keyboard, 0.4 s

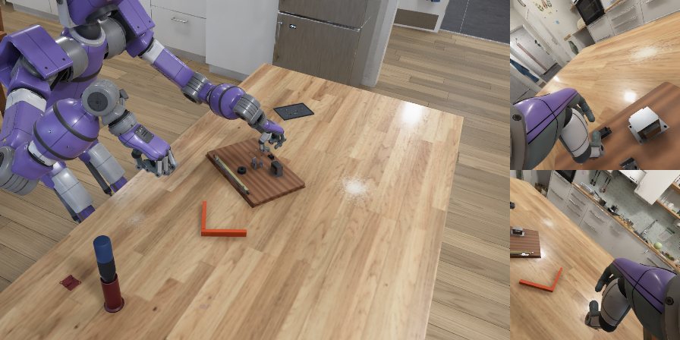R -187 680 831, 0 100 0, 97 0 -24, 10, tips 17 29 107, 18 65 108, 7 43 75, -10 40 66. L 129 909 1282, 2 100 1, -84 2 -54, 10, tips 17 -29 106, 18 -65 108, 6 -43 74, -10 -40 66. Base. Camera 1717, 5 62 79, 100 -8 0

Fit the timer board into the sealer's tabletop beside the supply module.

R> x1 L> r12
